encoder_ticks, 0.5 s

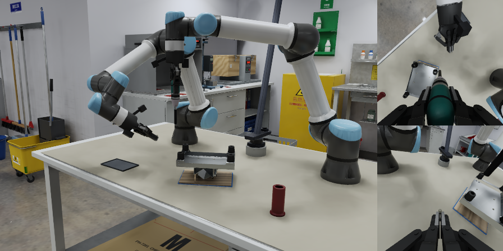R joints -5 25 94 66 71 -1, 479 -240 145, -72 40 -57, 34 92 21, 2. L joints 45 24 59 83 90 6, 436 -145 356, -1 -1 -100, -62 -78 1, 35. Camera 1437 778 503, -74 -63 -22, -65 76 0
1994,2329,3117,2802,2851,2041,2,2558,2326,2717,2996,3068,2120,35

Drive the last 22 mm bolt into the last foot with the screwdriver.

1969,2291,3188,2793,2737,2215,0,2558,2326,2716,2995,3068,2120,25
